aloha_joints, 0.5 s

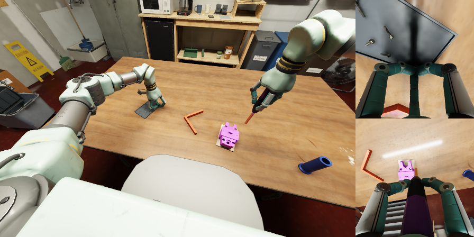R joints 112 42 -103 98 -109 107 -26, 509 -229 224, 1 2 -100, -70 -72 -2, 26, tips 0 -18 146, 19 12 147, -19 12 146. L joints 80 34 -93 63 -114 89 34, 610 261 1, 1 -12 -99, 85 52 -6, 5, tips 0 9 129, 9 -3 129, -10 -7 132. Torso joints 289. Base. Camera 100 16 559, 61 14 -78, 22 -98 0
[1.390, 0.601, -1.616, 1.105, -1.988, 1.554, 0.587, 0.03, 0.000, 0.009, 0.129, 0.009, -0.003, 0.129, -0.010, -0.007, 0.132, 1.948, 0.734, -1.794, 1.706, -1.897, 1.874, -0.458, 0.18, 0.000, -0.018, 0.146, 0.019, 0.012, 0.147, -0.019, 0.012, 0.146, 0.289, 0.000, 0.000, 0.000]

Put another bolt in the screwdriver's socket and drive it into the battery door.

[1.382, 0.596, -1.616, 1.093, -1.987, 1.550, 0.582, 0.00, 0.000, 0.009, 0.130, 0.005, -0.003, 0.128, -0.005, -0.002, 0.128, 1.949, 0.732, -1.794, 1.702, -1.897, 1.877, -0.460, 0.08, 0.003, 0.003, 0.134, -0.019, -0.006, 0.117, 0.016, -0.003, 0.122, 0.289, 0.000, 0.000, 0.000]
